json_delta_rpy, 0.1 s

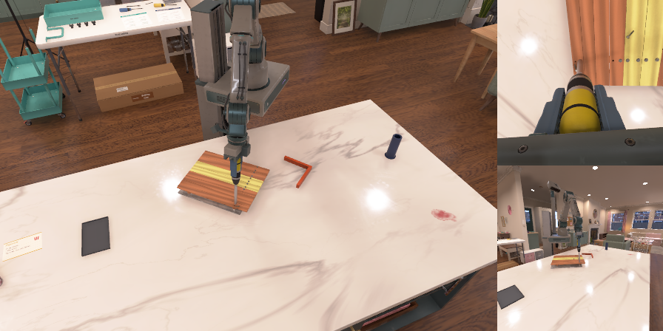R 231 -520 192, 2 -19 -98, -2 98 -19, 32. Base. Camera 631 -1258 1047, -30 64 -70, 91 42 -1

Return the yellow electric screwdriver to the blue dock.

{"arm": {"position": {"x": -0.9, "y": 4.0, "z": -1.1}, "rotation": {"roll": -1.5, "pitch": -0.4, "yaw": 0.1}, "grip": 0.20}}
